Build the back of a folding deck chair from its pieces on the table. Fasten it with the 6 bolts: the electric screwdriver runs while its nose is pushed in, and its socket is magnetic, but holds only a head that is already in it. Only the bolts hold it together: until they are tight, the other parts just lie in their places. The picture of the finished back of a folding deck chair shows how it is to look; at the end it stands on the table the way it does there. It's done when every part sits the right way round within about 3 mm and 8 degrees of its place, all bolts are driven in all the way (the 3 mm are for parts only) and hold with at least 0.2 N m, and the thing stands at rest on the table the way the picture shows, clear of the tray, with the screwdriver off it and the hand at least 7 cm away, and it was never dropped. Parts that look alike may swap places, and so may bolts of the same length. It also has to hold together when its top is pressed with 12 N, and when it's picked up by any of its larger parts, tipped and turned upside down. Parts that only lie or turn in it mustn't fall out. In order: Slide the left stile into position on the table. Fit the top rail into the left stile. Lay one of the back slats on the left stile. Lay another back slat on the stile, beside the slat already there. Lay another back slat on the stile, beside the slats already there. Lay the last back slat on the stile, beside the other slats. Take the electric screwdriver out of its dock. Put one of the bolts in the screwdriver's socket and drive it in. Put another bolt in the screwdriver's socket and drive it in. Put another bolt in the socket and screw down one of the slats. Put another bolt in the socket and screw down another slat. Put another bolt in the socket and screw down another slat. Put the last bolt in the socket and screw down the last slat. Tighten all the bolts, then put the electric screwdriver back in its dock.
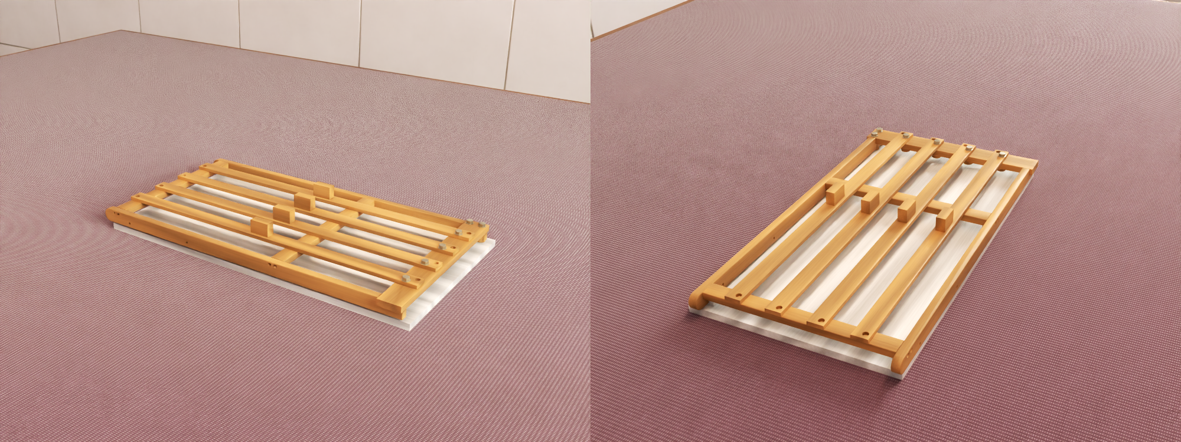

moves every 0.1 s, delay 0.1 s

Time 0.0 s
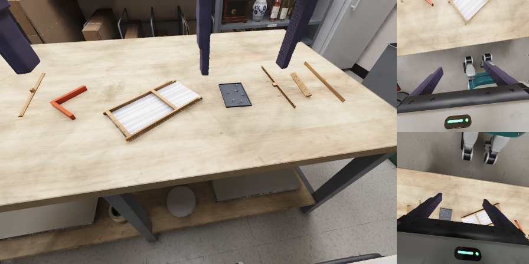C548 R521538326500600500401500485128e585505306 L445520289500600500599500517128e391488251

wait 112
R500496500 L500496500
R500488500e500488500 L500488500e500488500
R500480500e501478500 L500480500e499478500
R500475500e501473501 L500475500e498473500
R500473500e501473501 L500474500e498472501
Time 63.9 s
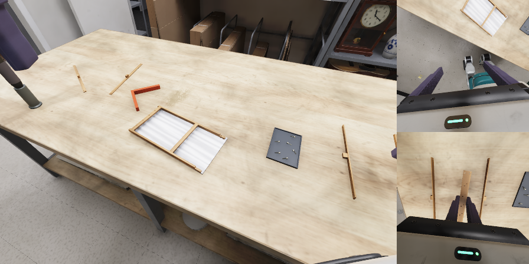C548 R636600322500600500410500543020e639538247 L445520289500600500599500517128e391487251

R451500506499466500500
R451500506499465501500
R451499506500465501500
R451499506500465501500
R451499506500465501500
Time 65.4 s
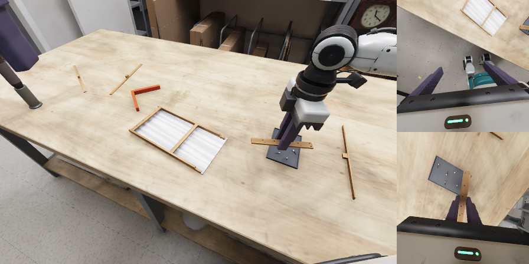C548 R558600332501600500495500400020e621527288 L445520289500600500599500517128e391487251

R451500507500465501500
R451499507501465501500
R451500506501465501500
R453501506501466501500
R455502505500468500500e462499520
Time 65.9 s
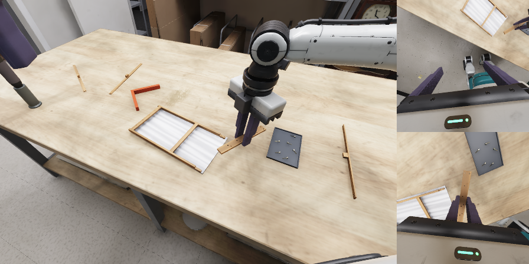C548 R528600336501600500563499422020e597524307 L445519289500600500599500517128e391487251

R462506505500474501500
R471511504500481501500
R482517503501490501500
R490520502
R494521501500499500500
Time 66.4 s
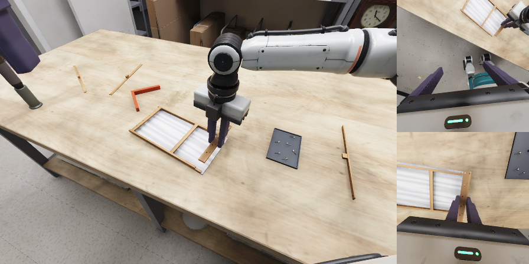C548 R514607338500600500583500445020e584529313 L445520289500600500599500517128e391487251

R495518500
R496513500
R498507500
R499503500
R500501500
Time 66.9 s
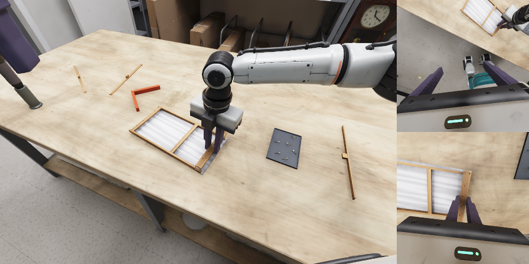C548 R512614338501600500584499445020e582532314 L445520289500600500599500517128e391487251

hold
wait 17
R500501500
R500504499501500500500
R499507499
R499508499e499500500
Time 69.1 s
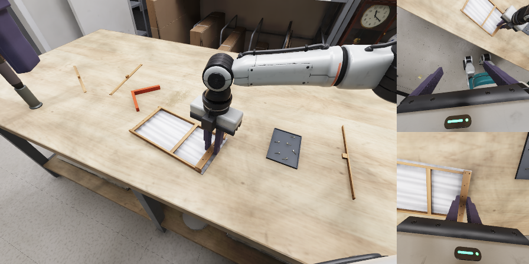C548 R512615337501600501584500445020e582533314 L445520289500600500599500517128e391487251

R500507500
R500504500
hold
R500501500
hold
hold
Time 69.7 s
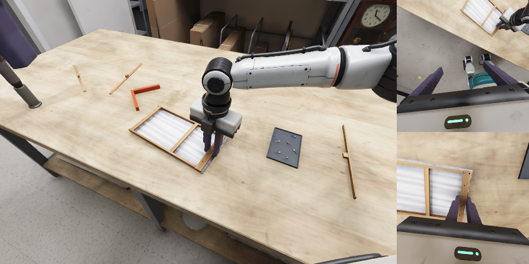C548 R512616337501600501584500445020e582532314 L445519289500600500599500517128e391487251

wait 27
R500501500
hold
R500502501
R500502501
R500502500
R499501500
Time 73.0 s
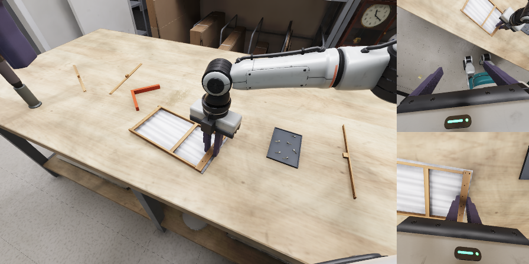C548 R512617338501600501584500445020e581532314 L445519289500600500599500517128e391487251

R498501501
hold
R499501500501500500515
R499501500501500501510
hold
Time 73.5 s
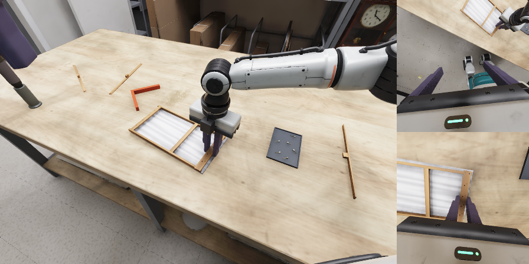C548 R512617338501600501584500445020e581533314 L445519289500600500599500517128e391487251

R499501500500500500500
hold
hold
hold
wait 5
R500498500
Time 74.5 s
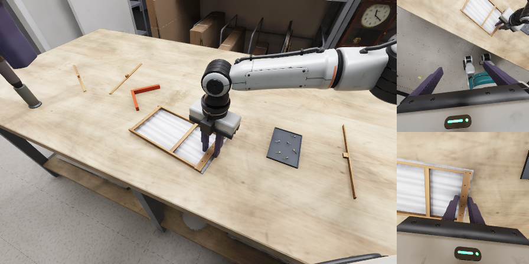C548 R511617338500600501584500445030e581533314 L445519289500600500599500517128e391487251

R501492500
R501487500
R500485500
R500488501
R500494500
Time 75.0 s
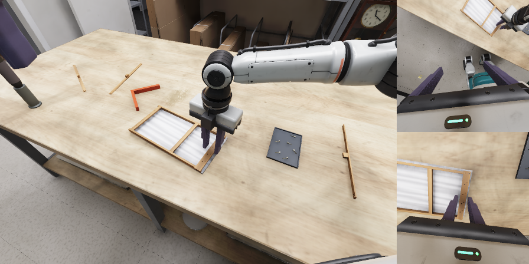C548 R512611338500600501583501445030e582530314 L445519289500600500599500517128e391487251

R500499500
hold
R500500500
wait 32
R501499500
R505490500
R512481499500501500503
R525481499500507500500e524488491
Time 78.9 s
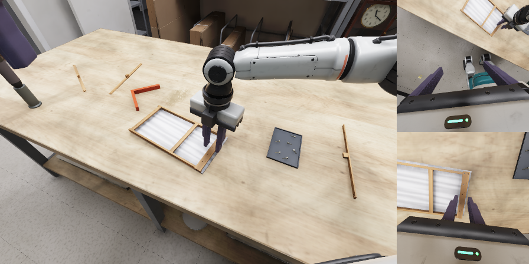C548 R513608338500600501583501445030e585528312 L445519289500600500599500517128e391487251

R538487499500513500506
R545495499499517500500
R548500499499518500504
R549500499500519500500
R549500498500519499503e535499476
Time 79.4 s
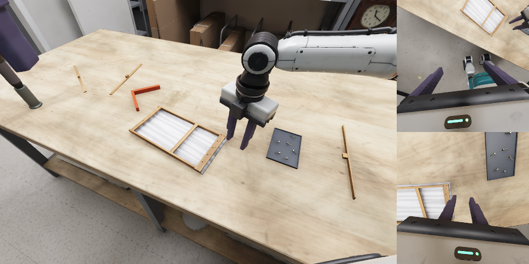C548 R533604337500600501568501427040e601527305 L445520289500600500599500517128e391487251

R549500499499519499500
R548500500499519500504
R549501499500519500500
R549500498500519499503
R548499498500520499500
